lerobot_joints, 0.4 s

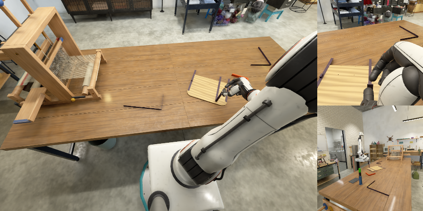R joints 60 15 130 -71 -44 101, 480 -339 155, 45 34 -82, 71 -70 10, 7, tips 25 47 155, 25 87 157, 9 62 105, -14 57 93, -30 56 84. Torso joints 497. Base. Camera 9 147 789, 53 -6 -85, -12 -99 0
{"j1.pos": 60.3, "j2.pos": 15.1, "j3.pos": 129.6, "j4.pos": -71.2, "j5.pos": -44.3, "j6.pos": 101.2, "grip.pos": 5, "thumb_x.pos": 24.6, "thumb_y.pos": 46.7, "thumb_z.pos": 154.8, "index_x.pos": 24.9, "index_y.pos": 87.4, "index_z.pos": 156.8, "middle_x.pos": 9.1, "middle_y.pos": 62.1, "middle_z.pos": 105.3, "ring_x.pos": -14.1, "ring_y.pos": 56.7, "ring_z.pos": 93.0, "little_x.pos": -30.4, "little_y.pos": 55.6, "little_z.pos": 84.3, "t1.pos": 496.8, "forward.pos": 0.0, "left.pos": 0.0, "turn_left.pos": 0.0}

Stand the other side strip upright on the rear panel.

{"j1.pos": 60.3, "j2.pos": 14.3, "j3.pos": 129.6, "j4.pos": -72.3, "j5.pos": -44.2, "j6.pos": 102.5, "grip.pos": 5, "thumb_x.pos": 24.9, "thumb_y.pos": 46.2, "thumb_z.pos": 154.8, "index_x.pos": 24.6, "index_y.pos": 87.0, "index_z.pos": 157.0, "middle_x.pos": 9.1, "middle_y.pos": 62.1, "middle_z.pos": 105.5, "ring_x.pos": -14.2, "ring_y.pos": 56.6, "ring_z.pos": 93.9, "little_x.pos": -30.4, "little_y.pos": 55.6, "little_z.pos": 85.0, "t1.pos": 497.0, "forward.pos": -0.1, "left.pos": 0.1, "turn_left.pos": 0.0}
